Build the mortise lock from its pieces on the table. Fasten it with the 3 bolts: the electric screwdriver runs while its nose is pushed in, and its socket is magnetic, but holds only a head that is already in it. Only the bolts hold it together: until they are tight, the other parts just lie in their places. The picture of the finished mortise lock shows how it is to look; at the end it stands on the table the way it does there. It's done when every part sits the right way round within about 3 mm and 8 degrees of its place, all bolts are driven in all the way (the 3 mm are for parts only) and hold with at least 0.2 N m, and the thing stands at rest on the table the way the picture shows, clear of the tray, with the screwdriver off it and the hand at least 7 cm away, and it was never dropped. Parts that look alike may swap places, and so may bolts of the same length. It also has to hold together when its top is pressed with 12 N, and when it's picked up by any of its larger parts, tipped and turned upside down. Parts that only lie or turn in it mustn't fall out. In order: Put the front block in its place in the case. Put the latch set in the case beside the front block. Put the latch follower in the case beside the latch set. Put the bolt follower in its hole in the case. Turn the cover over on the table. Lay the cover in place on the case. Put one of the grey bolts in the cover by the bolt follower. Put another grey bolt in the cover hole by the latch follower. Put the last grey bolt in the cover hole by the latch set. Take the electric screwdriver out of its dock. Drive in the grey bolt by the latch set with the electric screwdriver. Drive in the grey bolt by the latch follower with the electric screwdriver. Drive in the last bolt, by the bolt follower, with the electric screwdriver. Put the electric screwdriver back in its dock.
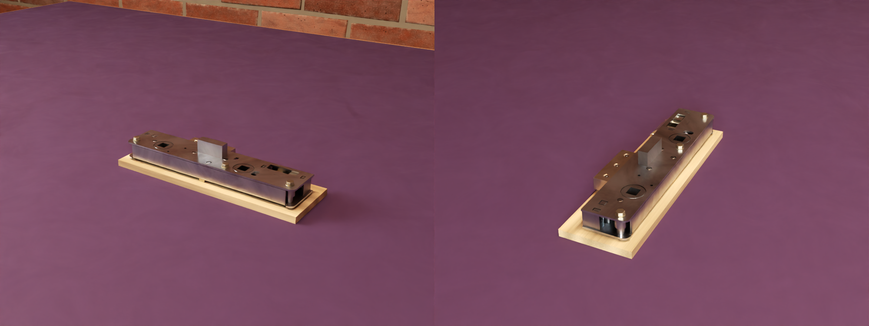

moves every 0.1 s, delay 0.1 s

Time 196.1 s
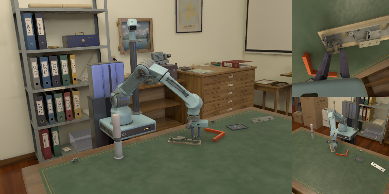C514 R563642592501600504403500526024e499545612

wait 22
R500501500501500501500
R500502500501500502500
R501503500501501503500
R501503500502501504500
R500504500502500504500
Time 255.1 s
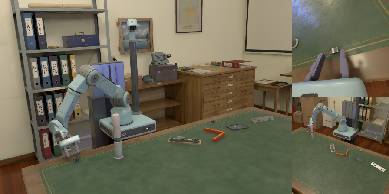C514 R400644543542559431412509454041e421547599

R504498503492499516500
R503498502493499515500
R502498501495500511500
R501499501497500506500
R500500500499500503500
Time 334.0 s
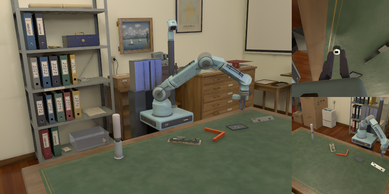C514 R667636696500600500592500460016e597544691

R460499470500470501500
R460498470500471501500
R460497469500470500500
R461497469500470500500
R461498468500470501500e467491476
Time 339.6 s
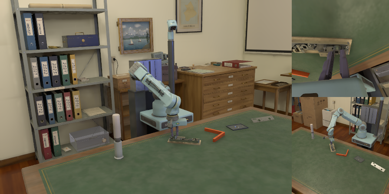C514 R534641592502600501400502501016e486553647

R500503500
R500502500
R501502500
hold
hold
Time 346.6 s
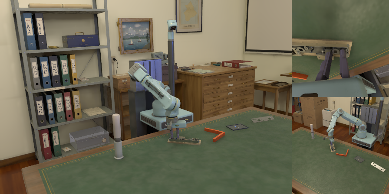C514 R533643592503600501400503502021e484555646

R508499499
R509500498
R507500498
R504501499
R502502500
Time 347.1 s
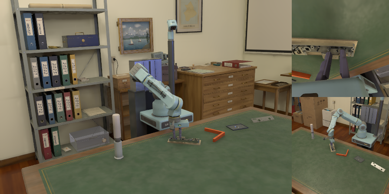C514 R537643591503600501400503502021e487555645

R501503500
R501502501
R501502502
R500502502
R498502501
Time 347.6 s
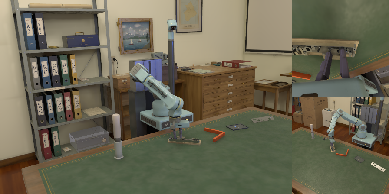C514 R537644591503600501400503501021e487555645

R498502500
R498502498
hold
R500502497
R501502498
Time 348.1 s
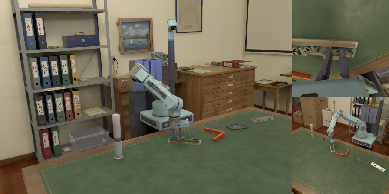C514 R537644591503600501400503502021e487556644

R503502499
R503502501
R503502502
R501502503
R500502503
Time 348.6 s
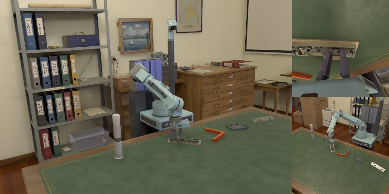C514 R537644591502600501400502502021e488555644

R499502502
R498502501
R498502500
R499502499
R500501498
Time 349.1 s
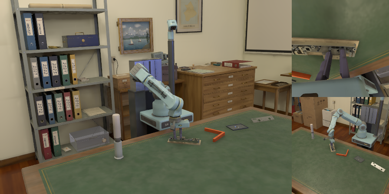C514 R537644591503600501400503501021e487555645

R500499499
R498497500
R494496500
R492496500
R492497500
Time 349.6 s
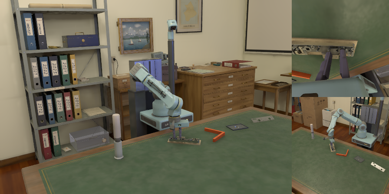C514 R535642591503600501400503502021e486554646

R495498500
hold
hold
hold
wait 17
R502501500
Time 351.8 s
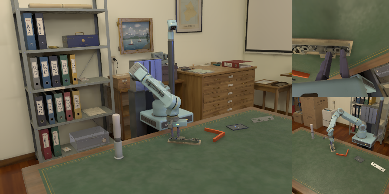C514 R534642591503600501400503502021e486554646

R504502500
R507502500
R507503500
R505503500
R502503500
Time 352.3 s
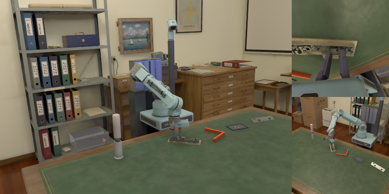C514 R537643591503600501400503502021e487555645

R501503500
hold
R500502501
R500502502
R499502501
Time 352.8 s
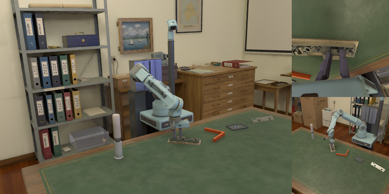C514 R537644591503600501400503502021e487555645

R498502500
R498500498
R499501497
R501501497
R502501498
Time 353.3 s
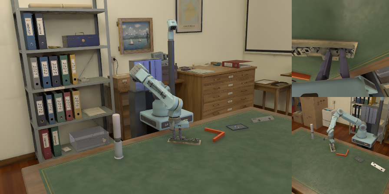C514 R537644590503600501400503502021e487555644

R503501500
R503500501
R503500502
R501500503e498502500
R499500503
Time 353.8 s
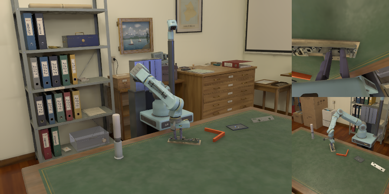C514 R538644591503600501400503501021e488556644

R497501502
R497501500
hold
R500501498
R501500498
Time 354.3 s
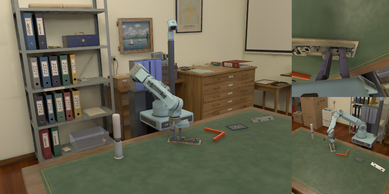C514 R537644591503600501400503502021e487556645

R501499498
R499497499
R496495500
R493495500
R492497500
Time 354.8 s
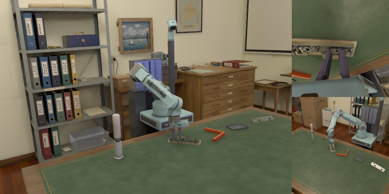C514 R535642591503600501400503502021e486555645

R493498500
R496499500
hold
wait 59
R501500501
R504498502
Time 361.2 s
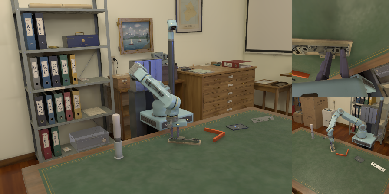C514 R534642591503600501400503502021e485554646

R511497503500502499500
R520497506499504497500
R530497510499506495490
R540496514499508494500e509498497
R546497516498509494500
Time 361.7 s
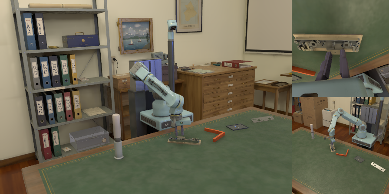C514 R544640594508600499401508509011e489553646

R549498517498509493500
R549498517499509492500
R548498517499509493500e519499494
R549497517498510493500
R549497517498510493500
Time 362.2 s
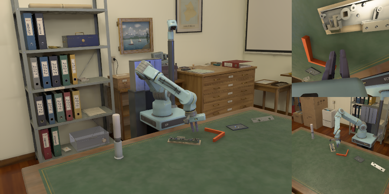C514 R574639604521597493406522527011e500551643

R548497516498509493500
R548497515498509493500e529496497
R548497515498509493500
R547497516497509493500
R547497516497510493500
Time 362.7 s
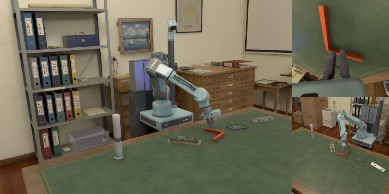C514 R600637613531594484416535542011e518547642

R547497516497510493500e541491506
R547497516496510494500
R545497518496509494500e543493510
R544498521496509494500
R541499523495510494500e541497511
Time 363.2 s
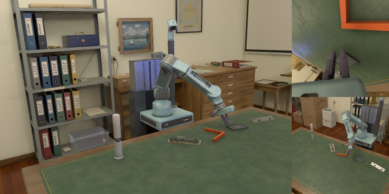C514 R626636622538588471430548553011e541543647

R540500526495510494500
R538501529495510495500
R537501530495510495500
R537500531495509495500
R537501531495509495500e540509516
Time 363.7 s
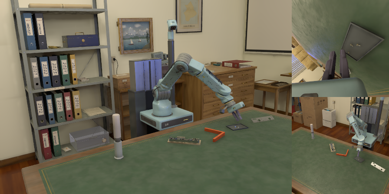C514 R645636637540581457444558559011e564544654

R537500531494510496500
R537500531494510496500
R537501532493509496500
R537501531493509497500e544515528
R538501532494509497500
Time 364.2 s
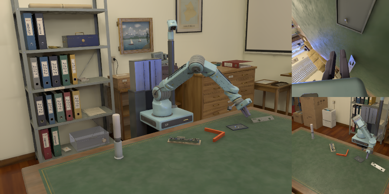C514 R666637654537572442460569560011e587550667

R537501532494510497500
R537500532493510497500
R537500531493509496500
R537501530494509496500e534527539
R534503527494508497500
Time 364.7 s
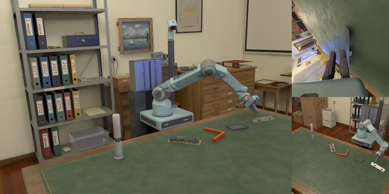C514 R686637671529562428475578557011e609562688

R528507519495506498500
R519509509497504498500
R512512500498503499500
R506511495
R503508495
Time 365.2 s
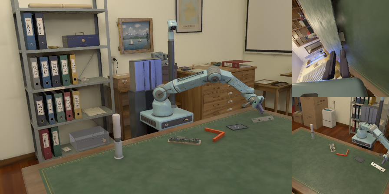C514 R698642677524557421483582554011e617574698

R501504496
hold
hold
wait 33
R500501500
R501502498
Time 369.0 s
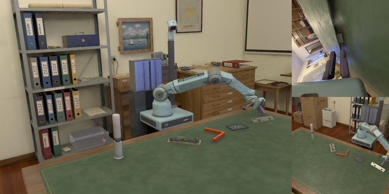C514 R699643676524557421483582554011e617575698

R502503496
R503505494
R503506493
R503506493
R502504493
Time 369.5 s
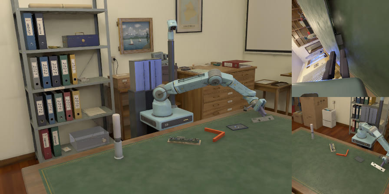C514 R700646673524557421483582554011e618578697

R502503494
R502502495
hold
R500500499
hold
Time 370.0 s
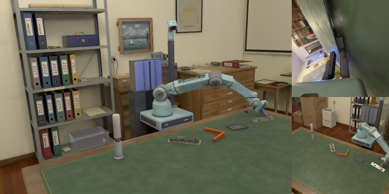C514 R701647670524557421483582554011e618579696

R500499499500500500488
hold
R500500500
hold
hold
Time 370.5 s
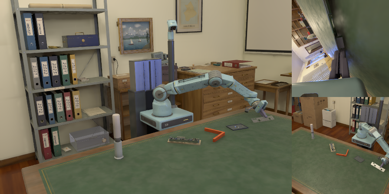C514 R701647670524557421483582554001e618579696

hold
hold
hold
R500500500500500500500
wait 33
R499498500
R498496501502501501500
R494494501509502502500e495494489
R489494502516504504500
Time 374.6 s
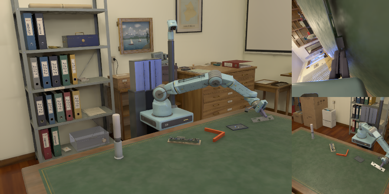C514 R700646671523559423483581557001e617577694

R482493502523506506500
R479494505529508507500
R477496505533508507500e482495463
R477496505533508506500
R477497505533508505500
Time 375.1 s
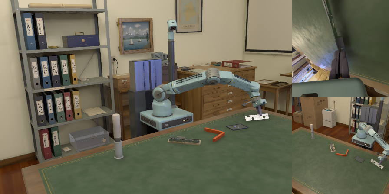C514 R690643673507591459486541590001e608573678

R478499507534508504500
R478500506534509503500
R479500505532509502500e477520460
R482501505529507501500
R485503504525506500500
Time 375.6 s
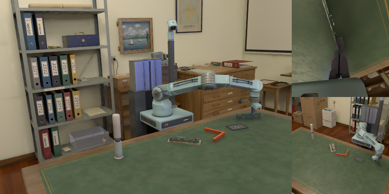C514 R677642676500597523501477597001e597580658

R491504503516504500500
R496504501507502500500
R499502501
R499500500501500500500
hold
